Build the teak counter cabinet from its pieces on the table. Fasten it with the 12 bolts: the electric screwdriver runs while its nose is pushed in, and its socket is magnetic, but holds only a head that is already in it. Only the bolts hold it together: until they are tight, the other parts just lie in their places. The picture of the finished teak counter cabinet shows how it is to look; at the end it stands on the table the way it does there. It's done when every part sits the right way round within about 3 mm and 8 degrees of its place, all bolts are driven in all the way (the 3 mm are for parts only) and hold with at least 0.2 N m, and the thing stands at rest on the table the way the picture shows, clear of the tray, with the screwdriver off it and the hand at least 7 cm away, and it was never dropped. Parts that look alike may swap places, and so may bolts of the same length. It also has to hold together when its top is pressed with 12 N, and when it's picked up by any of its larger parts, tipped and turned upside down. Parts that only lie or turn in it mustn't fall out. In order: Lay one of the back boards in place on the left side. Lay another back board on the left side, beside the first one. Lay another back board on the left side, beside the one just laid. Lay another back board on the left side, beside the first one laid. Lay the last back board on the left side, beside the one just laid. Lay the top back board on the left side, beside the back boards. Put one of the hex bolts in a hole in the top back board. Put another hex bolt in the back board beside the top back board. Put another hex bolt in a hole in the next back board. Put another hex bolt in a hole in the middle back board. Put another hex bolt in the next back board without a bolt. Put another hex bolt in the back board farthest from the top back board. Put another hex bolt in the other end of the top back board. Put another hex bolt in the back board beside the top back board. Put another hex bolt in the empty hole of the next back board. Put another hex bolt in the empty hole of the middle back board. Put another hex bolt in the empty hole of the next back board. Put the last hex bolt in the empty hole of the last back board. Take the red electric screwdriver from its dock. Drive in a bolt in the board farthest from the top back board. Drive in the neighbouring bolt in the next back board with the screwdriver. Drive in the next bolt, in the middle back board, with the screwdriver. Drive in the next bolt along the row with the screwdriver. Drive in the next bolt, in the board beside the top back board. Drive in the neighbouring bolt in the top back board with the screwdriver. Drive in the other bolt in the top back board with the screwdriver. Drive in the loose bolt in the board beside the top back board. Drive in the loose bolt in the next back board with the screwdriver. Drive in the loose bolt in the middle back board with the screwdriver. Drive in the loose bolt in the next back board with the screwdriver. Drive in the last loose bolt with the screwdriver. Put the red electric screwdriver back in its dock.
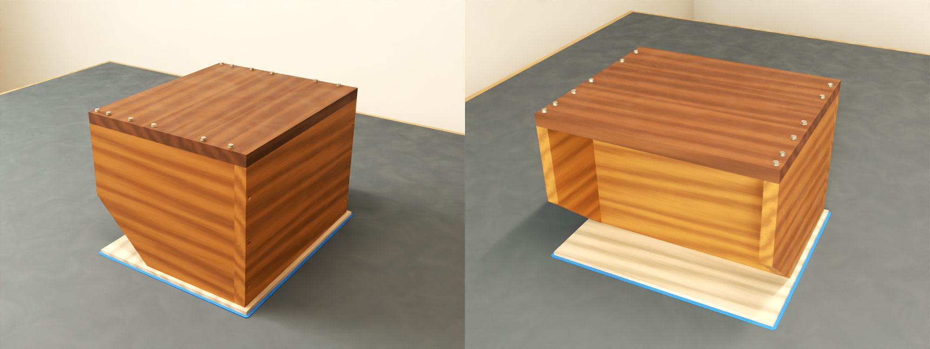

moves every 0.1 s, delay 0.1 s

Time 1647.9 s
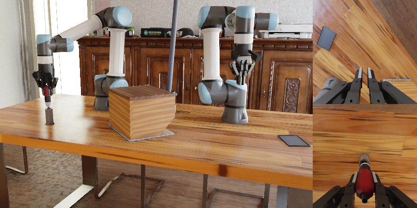C513 R356587669500600500405500530030 L591556585500600500412500453010

R501505500
R500501500
hold
R500500500
hold
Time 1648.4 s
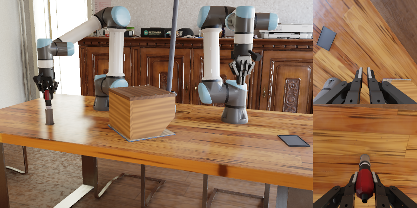C513 R357591668500600499405500530030 L591556585500600500412500453010

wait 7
R500500500500500500514
hold
hold
hold
R500497500
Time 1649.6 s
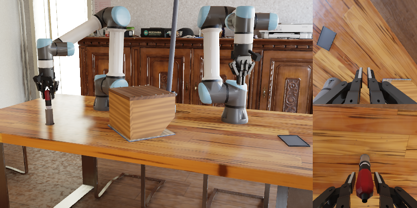C513 R356591668500600499405500530044 L591556585500600500412500453010

R500489500
R499481500
R499476501
R500473501
R500472500
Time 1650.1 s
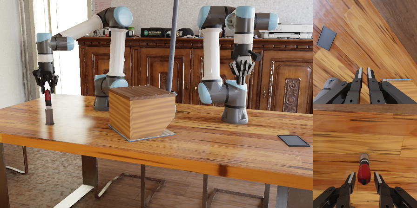C513 R356582669500600499405500530044 L591556585500600500412500453010

R500470500500500499511
R500467500
R499467500
R499474499501500500500
R500484499
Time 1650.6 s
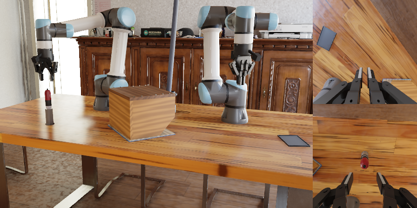C513 R356565669500600499405500530055 L591556585500600500412500453010

R500493500
hold
hold
hold
hold
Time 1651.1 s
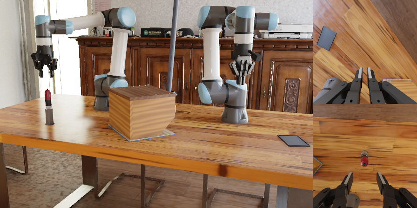C513 R356562669500600500405500530055 L591556585500600500412500453010

hold
hold
hold
hold
hold
